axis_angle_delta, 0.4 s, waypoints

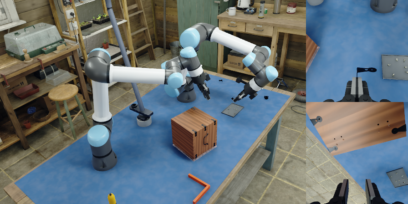R 441 86 325, 28 20 -94, -82 55 -13, 25. L 526 301 211, -63 -8 -77, -4 100 -7, 0. Camera 1166 -1089 1183, -59 60 -54, 75 65 -10

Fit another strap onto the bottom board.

right position: -2.1 8.0 3.0; rotation: -0.08 -0.41 0.91 32.2
left position: -4.3 -4.6 6.6; rotation: 0.42 0.76 0.49 24.1
